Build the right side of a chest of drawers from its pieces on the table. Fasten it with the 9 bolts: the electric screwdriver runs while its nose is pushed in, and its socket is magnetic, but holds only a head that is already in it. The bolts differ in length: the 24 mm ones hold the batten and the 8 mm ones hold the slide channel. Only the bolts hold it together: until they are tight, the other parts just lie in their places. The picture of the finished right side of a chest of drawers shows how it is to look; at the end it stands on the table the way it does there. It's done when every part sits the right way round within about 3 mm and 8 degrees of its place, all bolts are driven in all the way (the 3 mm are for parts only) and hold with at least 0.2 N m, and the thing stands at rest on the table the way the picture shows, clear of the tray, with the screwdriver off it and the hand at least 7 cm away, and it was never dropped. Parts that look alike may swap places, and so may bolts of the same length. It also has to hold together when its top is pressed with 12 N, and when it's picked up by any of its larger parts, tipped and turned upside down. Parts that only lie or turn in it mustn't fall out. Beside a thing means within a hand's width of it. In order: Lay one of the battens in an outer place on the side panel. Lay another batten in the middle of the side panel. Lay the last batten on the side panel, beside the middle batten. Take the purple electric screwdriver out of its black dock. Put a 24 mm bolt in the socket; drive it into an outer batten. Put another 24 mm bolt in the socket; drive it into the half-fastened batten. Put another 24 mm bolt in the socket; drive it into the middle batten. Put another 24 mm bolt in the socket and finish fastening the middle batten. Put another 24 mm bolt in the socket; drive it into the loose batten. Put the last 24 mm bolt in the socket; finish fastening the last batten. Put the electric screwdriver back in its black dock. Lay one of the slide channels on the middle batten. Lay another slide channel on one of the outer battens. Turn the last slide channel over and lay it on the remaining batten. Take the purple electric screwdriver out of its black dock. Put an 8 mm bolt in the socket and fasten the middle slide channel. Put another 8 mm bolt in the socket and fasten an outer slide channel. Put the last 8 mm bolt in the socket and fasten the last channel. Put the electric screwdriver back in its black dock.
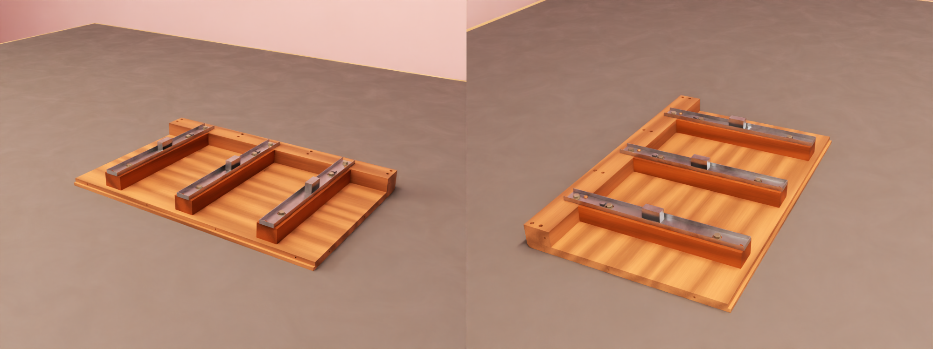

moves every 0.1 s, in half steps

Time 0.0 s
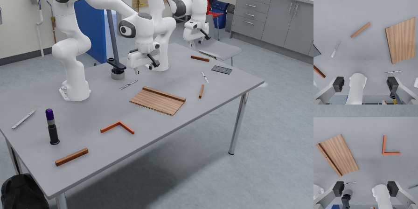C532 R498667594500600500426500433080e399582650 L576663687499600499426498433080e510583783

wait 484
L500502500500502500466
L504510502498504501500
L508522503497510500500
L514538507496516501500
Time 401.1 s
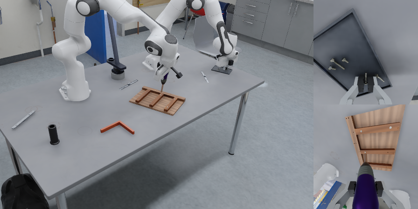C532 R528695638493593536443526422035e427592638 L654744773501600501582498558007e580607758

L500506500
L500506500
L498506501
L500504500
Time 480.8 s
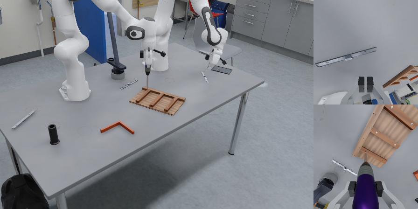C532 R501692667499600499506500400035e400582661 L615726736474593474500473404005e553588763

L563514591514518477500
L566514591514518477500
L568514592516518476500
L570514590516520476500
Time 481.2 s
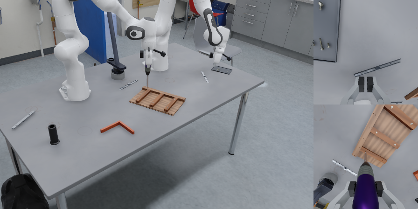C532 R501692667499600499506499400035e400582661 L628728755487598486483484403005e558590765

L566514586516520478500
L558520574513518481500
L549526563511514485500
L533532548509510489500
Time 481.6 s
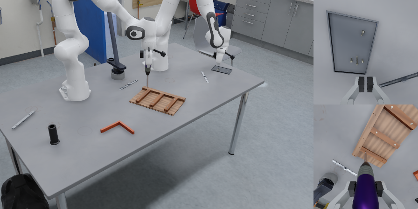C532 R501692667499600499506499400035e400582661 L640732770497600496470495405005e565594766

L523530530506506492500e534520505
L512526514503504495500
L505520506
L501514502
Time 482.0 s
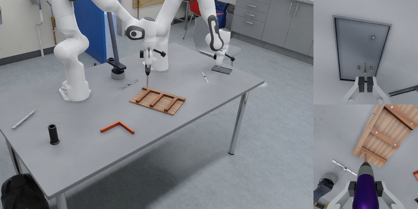C532 R501692667499600499506499400035e400582661 L642737773499600498468498405005e571597767

L501506502
hold
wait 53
R500500500
R500502500
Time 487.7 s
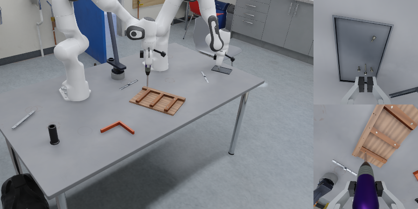C532 R501692667499600499506499400035e400582661 L642738773500600498468498405005e572598767

R500506503
R500506503
R501508502
R500508500
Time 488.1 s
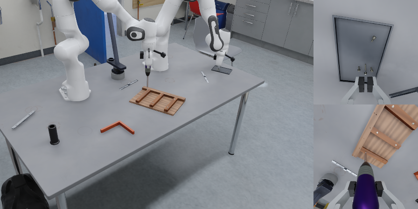C532 R501693668499600499506499400035e401582660 L642738773500600498468498405005e572598767

R500508500
R500506500
R500506500
R500506500
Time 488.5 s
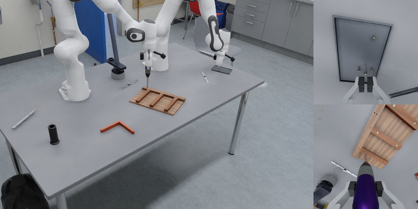C532 R502695668499600499506499400035e402582660 L642738773500600498468498405005e572598767

R500504500
hold
hold
R500498500
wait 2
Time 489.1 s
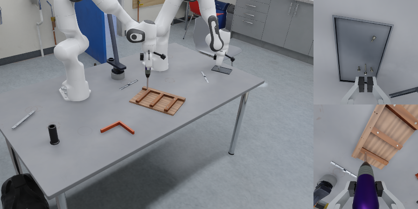C532 R502696668499600499506499400035e403582660 L642738773500600498468498405005e572598767

hold
R500506500
R500514500
R500520500
R500516500
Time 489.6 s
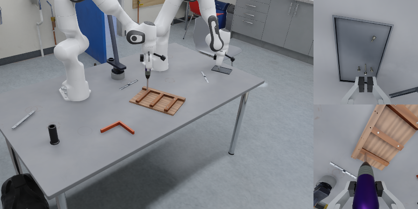C532 R502698668499600499506499400035e405583659 L642738773500600498468498405005e572598767

hold
hold
R500502500
R500504500
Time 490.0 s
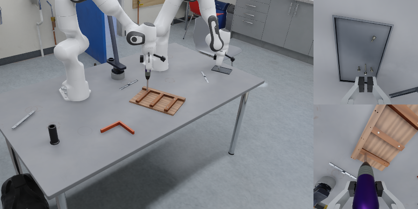C532 R502700668499600499506499400035e406583659 L642738773500600498468498405005e572598767

R500506500
R500508500
hold
hold
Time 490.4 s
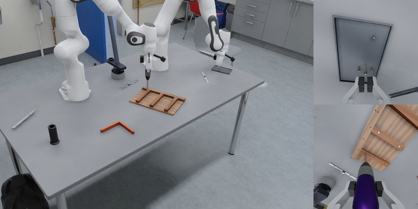C532 R502700668499600499506499400035e406583658 L642738773500600498468498405005e572598767

R500506500
R500508500
hold
hold
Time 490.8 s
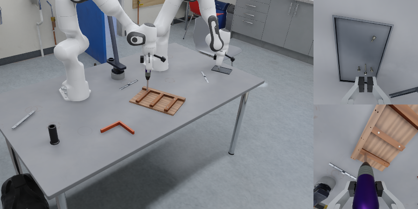C532 R502700668498600499506499400035e407583658 L642738773500600498468498405005e572598767

R497506500
R497508500
hold
hold
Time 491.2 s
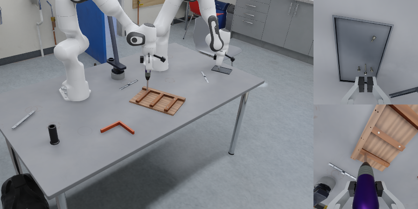C532 R502701667499600499506499400035e406583658 L642738773500600498468498405005e572598767

hold
R500508500
hold
hold
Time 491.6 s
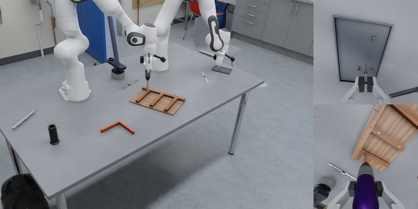C532 R502701668498600499506499400035e407583658 L642738773500600498468498405005e572598767

hold
R497508500
hold
hold
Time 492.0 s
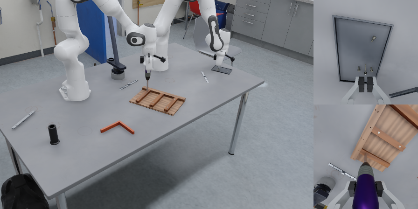C532 R502701667499600499506499400035e407583658 L642738773500600498468498405005e572598767

hold
R500508500
hold
hold
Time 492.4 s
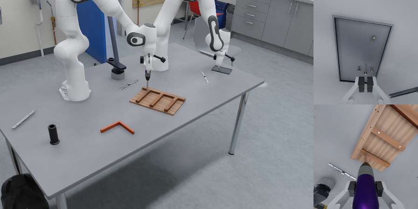C532 R502701668498600499506499400035e407583658 L642738773500600498468498405005e572598767

hold
R498508501
hold
hold
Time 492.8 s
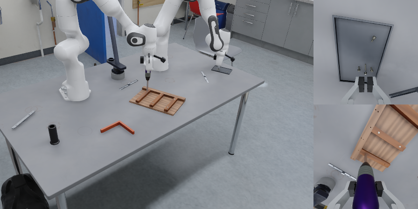C532 R502701668498600499506499400035e407583658 L642738773500600498468498405005e572598767

hold
R499508498
hold
hold
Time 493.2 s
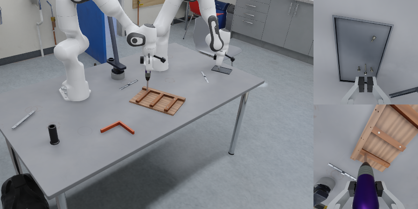C532 R502702667498600499506499400035e407583658 L642738773500600498468498405005e572598767

hold
R498508501
hold
hold
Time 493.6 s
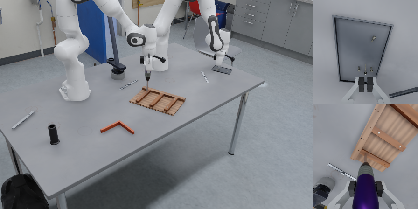C532 R502702668498600499506499400035e407583658 L642738773500600498468498405005e572598767

hold
R499508498
hold
hold
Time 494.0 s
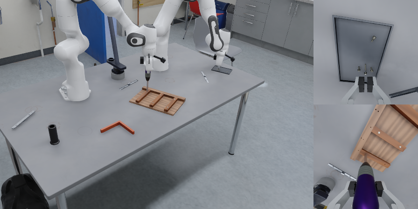C532 R502702667498600499506499400035e408583658 L642738773500600498468498405005e572598767

R498508501
hold
hold
R500510500
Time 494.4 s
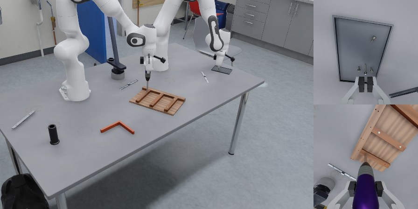C532 R502702668499600499506499400035e408583658 L642738773500600498468498405005e572598767

hold
hold
R497508500
hold
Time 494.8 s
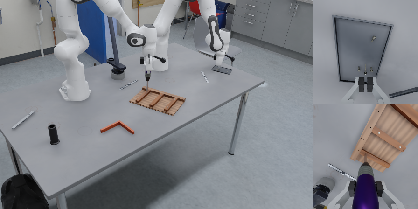C532 R502702668499600499506499400035e408583658 L642738773500600498468498405005e572598767

hold
hold
hold
hold
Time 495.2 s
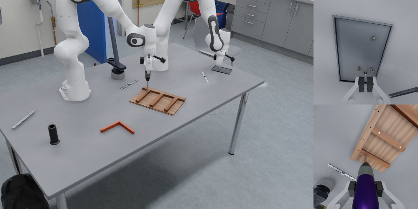C532 R502702668499600499506499400035e408583658 L642738773500600498468498405005e572598767

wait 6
R498504501
R498498501
R498496501
R499496498
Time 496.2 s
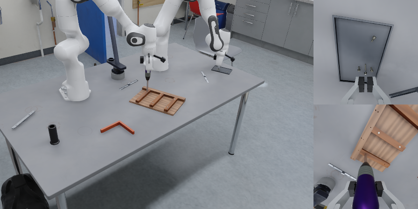C532 R502701668499600499506499400035e407583658 L642738773500600498468498405005e572598767

R500498494504500502500
R504498489508500503500
R506500482512500505500
R506500476518500506500
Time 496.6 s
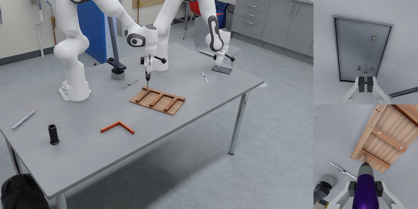C532 R503701665497600507507508401035e408583657 L642738773500600498468498405005e572598767

R506500474519500507500
R508502472519500507500
R508504469519502507500
R508506469521502506500
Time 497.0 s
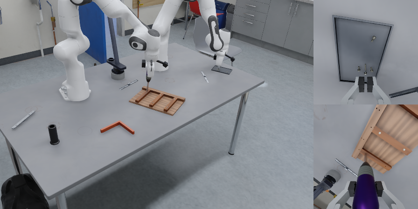C532 R504702659492597523506524403035e412584653 L642738773500600498468498405005e572598767

R508506472518500506500
R508506475515500505500
R504504480511500504500
R504504486507502502500
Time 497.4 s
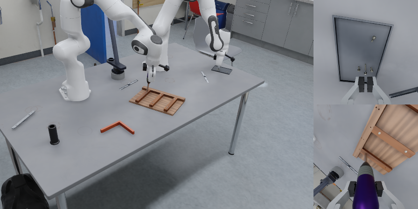C532 R505703654489593534505535406035e416586649 L642738773500600498468498405005e572598767

R503498492501500502500
R502490493
R502478493500500500500
R505466488
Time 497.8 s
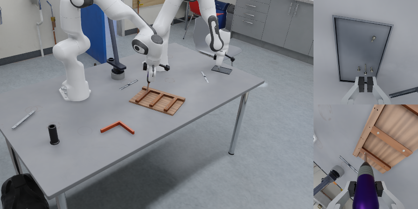C532 R506702653488593535505536407035e416586649 L642738773500600498468498405005e572598767

R505462485
R504466486
R503478492
hold
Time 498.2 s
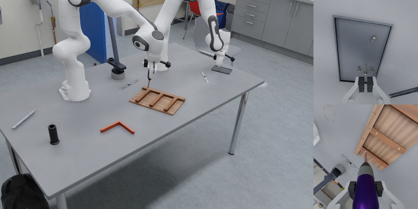C532 R507695650488593535504536407035e413585649 L642738773500600498468498405005e572598767

hold
hold
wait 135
L504502499
L509506498
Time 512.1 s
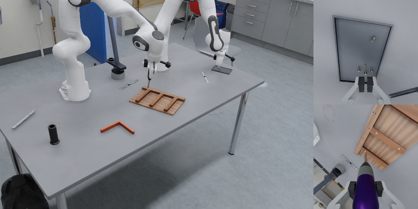C532 R507695650488593535504536407035e413585649 L642738773500600498468498405005e572598767

L512510495
L515512495
L516514494503500500500
L513518497
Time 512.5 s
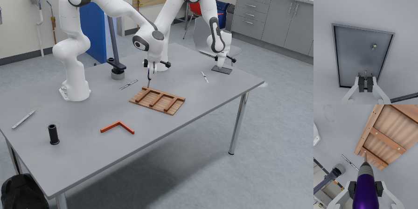C532 R507695650488593535504536407035e413585649 L645740772499600499468499405005e575600766

L509520498
L503518500
L502516499
L502510499
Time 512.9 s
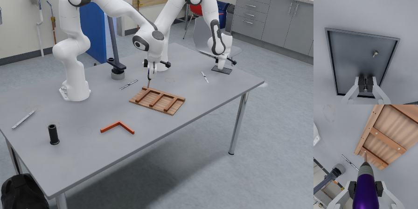C532 R507695650488593535504536407035e413585649 L646744771499600499468499405005e578603765

L500508500
L500504500500498500497
hold
L500502500500500500500
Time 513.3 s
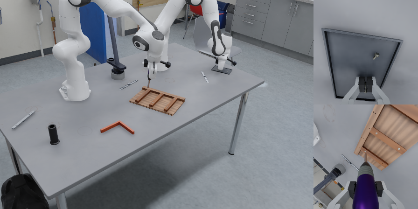C532 R507695650488593535504536407035e413585649 L646745771499600499469499405002e578604765

hold
hold
hold
L500502500500500500504
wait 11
L500498500
L500494500
L504490499
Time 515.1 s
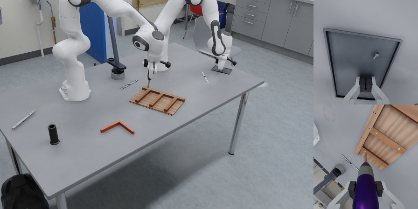C532 R507695650488593535504536407035e413585649 L646745772499600499468499405002e578603765

L512488495
L518492490
L524498488
L518506490
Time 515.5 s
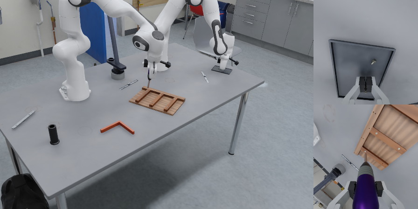C532 R507695650488593535504536407035e413585649 L650743770499600499468499405002e578604764

L510510494
L505510496
L502508499
hold
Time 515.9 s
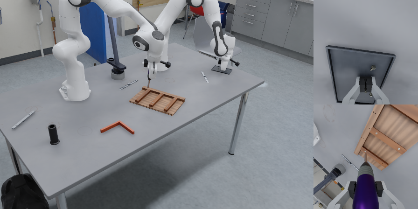C532 R507695650488593535504536407035e413585649 L651745769499600499468499405002e580605763

L500502500500500500514
L500502500500500500506
hold
L500498500
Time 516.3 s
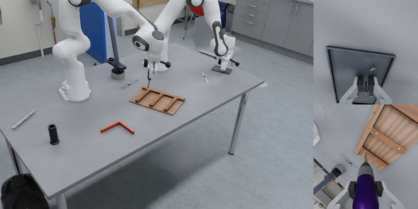C532 R507695650488593535504536407035e413585649 L651745769499600499468499405009e580605764

L500494500
L498486501
L494480500500500500504
L488474505
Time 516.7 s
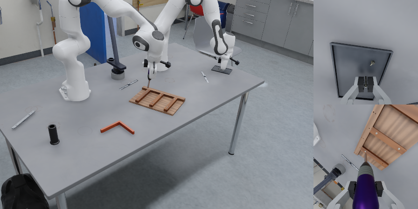C532 R507695650488593535504536407035e413585649 L650742769499600499468499405006e578604764

L482474507
L482478507499500498500
L487486503
L494494502498500501500
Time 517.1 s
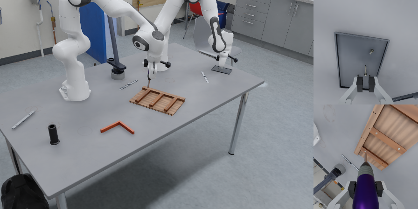C532 R507695650488593535504536407035e413585649 L647738770500600499468499405010e574600765

L498496501
hold
L500500500
hold
Le501500507
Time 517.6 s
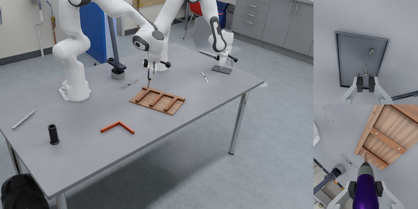C532 R507695650488593535504536407035e413585649 L647738770499600498468498405010e574600765

hold
hold
hold
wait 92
L500502500
